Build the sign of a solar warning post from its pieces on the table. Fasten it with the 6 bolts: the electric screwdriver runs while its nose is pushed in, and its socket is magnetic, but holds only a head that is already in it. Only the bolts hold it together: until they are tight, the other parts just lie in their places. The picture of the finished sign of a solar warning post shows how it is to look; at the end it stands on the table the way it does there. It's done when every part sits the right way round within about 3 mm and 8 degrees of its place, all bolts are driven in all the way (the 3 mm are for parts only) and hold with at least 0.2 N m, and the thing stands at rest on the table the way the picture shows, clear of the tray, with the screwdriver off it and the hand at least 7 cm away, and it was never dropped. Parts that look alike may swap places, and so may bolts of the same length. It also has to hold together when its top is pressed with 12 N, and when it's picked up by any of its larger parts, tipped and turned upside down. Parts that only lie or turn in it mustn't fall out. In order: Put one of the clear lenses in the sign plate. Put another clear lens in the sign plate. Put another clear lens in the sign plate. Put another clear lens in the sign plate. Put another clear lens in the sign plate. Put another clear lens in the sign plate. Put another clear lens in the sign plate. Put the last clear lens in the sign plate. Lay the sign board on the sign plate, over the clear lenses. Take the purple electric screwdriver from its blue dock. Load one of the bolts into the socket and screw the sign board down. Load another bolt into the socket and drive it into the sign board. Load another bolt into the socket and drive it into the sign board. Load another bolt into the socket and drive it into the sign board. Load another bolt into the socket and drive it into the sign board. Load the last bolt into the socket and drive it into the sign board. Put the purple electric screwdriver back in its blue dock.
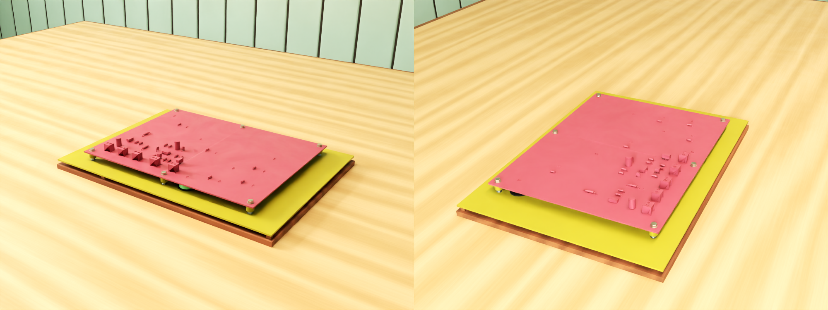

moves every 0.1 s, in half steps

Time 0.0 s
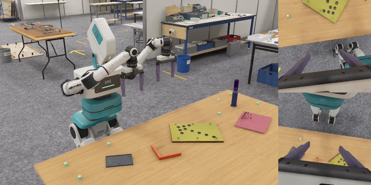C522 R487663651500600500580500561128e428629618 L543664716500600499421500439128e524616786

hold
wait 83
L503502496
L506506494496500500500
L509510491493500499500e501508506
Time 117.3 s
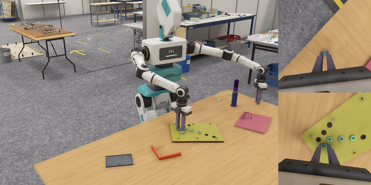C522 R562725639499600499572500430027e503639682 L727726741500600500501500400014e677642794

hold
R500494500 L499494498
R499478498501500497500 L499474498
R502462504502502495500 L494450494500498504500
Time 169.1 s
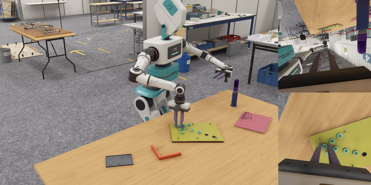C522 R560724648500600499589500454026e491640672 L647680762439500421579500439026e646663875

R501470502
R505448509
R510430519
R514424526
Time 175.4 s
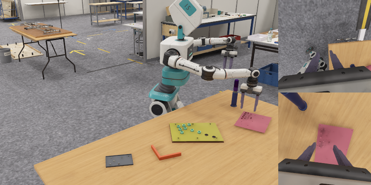C522 R684710679500600500583500445076e609641676 L691689833493599485566493425044e646637898

L509500538527510488500
L508500532521508489500
L505500522514506492500
L502500512510502497500
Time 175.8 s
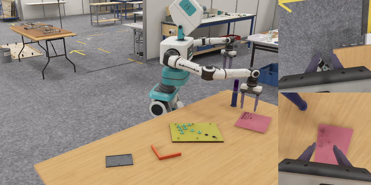C522 R684709679500600500583500445076e609641676 L692689840500600500561500421044e646637898

hold
L500500500500500500500
hold
hold
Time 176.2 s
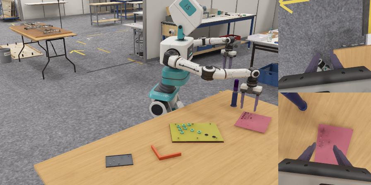C522 R684710679500600500583500445076e609641676 L692689840500600500561500421044e647637897

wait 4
R500504500500500500503
R500518500
R500536500500500500496
R502552499
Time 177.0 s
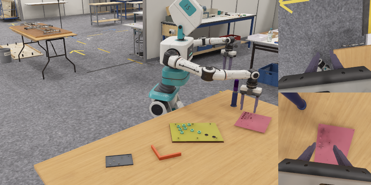C522 R684714679500600500583500445079e609642676 L692689840500600500561500421044e647637897

R502558499500502500500
R501548502
R500534500
R500516500
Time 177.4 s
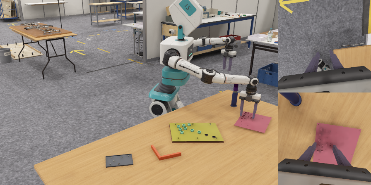C522 R684724679500600500583500444072e610647679 L692689840500600500561500421044e647637897

hold
R500500500
hold
R500500500500500500460
R500500500500500500460
R500500500500500500460
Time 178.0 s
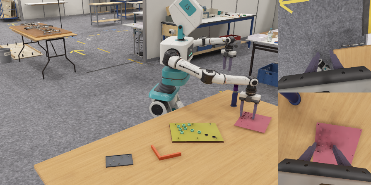C522 R684725679500600500583500444072e610647679 L692689840500600500561500421044e647637897

hold
hold
R500500500500500500490
R500500500500500500490
R500500500500500500490
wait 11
R500494500
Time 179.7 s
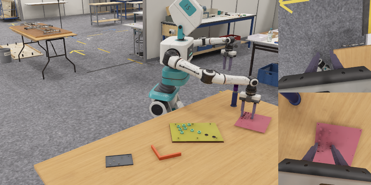C522 R684725679500600500583500444059e610647679 L692689840500600500561500421044e647637897

R500476500
R496456497
R480440493500506500500
R458438486500514500500
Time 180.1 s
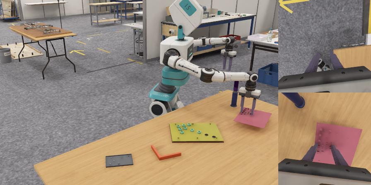C522 R681714678501600500581499441059e608644675 L692689840500600500561500421044e647637897

R429458474500520500500
R410480467501526502500
R402490466501528502500
R403490468501528502500
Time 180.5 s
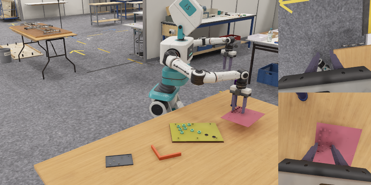C522 R662709671501600499568499427059e590642660 L692689840500600500561500421044e647637897

R403492471501528502500
R403492472501528502500
R405494471501528502500
R405494471501530502500
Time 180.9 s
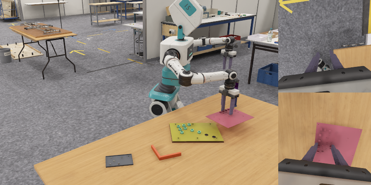C522 R641707665501600499550499414059e569640652 L692689840500600500561500421044e647637897

R404494470501530502500
R406496469501528502500
R408494468501528502500
R408494468501528502500
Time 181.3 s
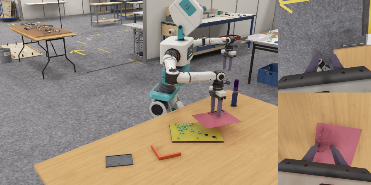C522 R620706658501600499530499405059e548637649 L692689840500600500561500421044e647637897

R408494468501528502500
R406494469501528502500
R406492469500528500500
R410498471500526500500
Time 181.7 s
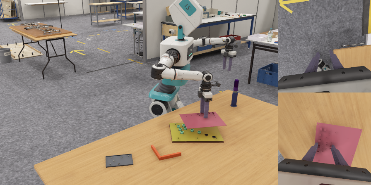C522 R598705651501600500508500400059e526629653 L692689840500600500561500421044e647637897

R423514475501522502500
R442530481499518503500
R468536487
R489530497
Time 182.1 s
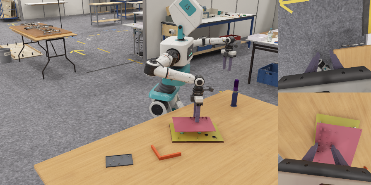C522 R588711647500600500498500400059e516625657 L692689840500600500561500421044e647637897

R499516498500502500500
hold
R500500500500500500500
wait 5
R505504502
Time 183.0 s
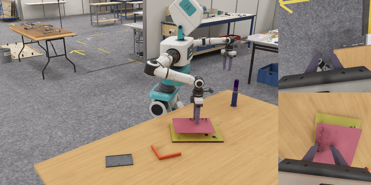C522 R588713647500600500497500400059e517625657 L692689840500600500561500421044e647637897

R518514499
R522522499
R515528499
R508528498498500501500
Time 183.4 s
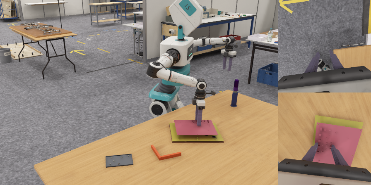C522 R592717647500600500497500400059e521627655 L692689840500600500561500421044e647637897

R502522499
R500514500
R500506500
R500504500
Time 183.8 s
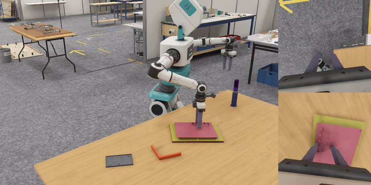C522 R592721647499600499497499400059e522628655 L692689840500600500561500421044e647637897

R500504500
R499504498
hold
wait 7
R500504500500500500514
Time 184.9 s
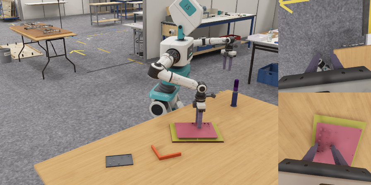C522 R592721647500600500497500400059e522628655 L692689840500600500561500421044e647637897

R500504500500500500513
hold
hold
hold
R500500500
